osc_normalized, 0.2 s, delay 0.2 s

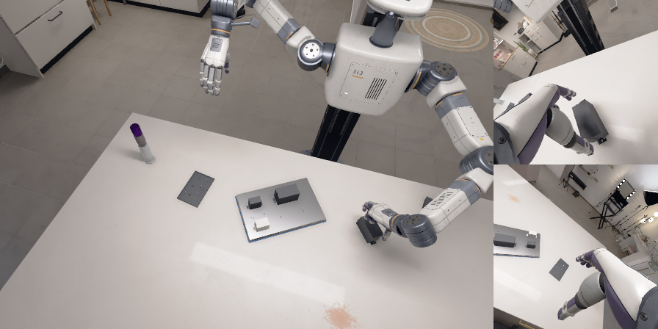R 344 -488 1169, 0 0 -100, 100 0 0, 96, tips 15 -12 123, 21 106 124, 4 106 125, -13 107 122, -28 104 102. L 534 151 847, 0 0 -100, 83 55 0, 96, tips 15 12 123, 23 -106 124, 6 -106 126, -10 -41 65, -22 -39 60. Base. Camera 1047 -199 1784, -54 -15 -83, -29 96 2

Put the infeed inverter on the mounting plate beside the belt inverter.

[0.000, 0.000, 0.000, 0.000, 0.000, 0.000, -1.00, 0.000, 0.000, 0.000, 0.000, 0.000, 0.000, 0.000, 0.000, 0.000, 0.000, 0.000, 0.000, 0.000, 0.000, 0.000, 0.005, 0.001, -0.073, 0.000, 0.000, 0.000, -1.00, 0.000, 0.000, 0.000, 0.000, 0.000, 0.000, 0.000, 0.000, 0.000, 0.000, 0.000, 0.000, 0.000, 0.000, 0.000, 0.000, 0.000, 0.000]
